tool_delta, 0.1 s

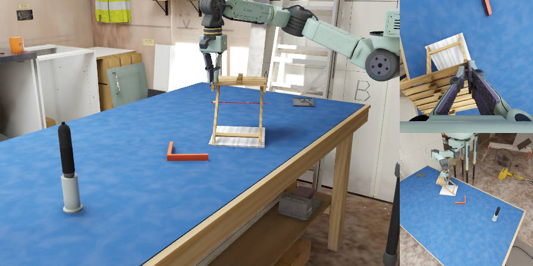R 45 304 1526, 1 100 2, -89 0 46, 5. Base. Camera 529, 0 32 95, 100 1 0

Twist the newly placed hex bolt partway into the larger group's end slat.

R500498502502500546495 B500500500
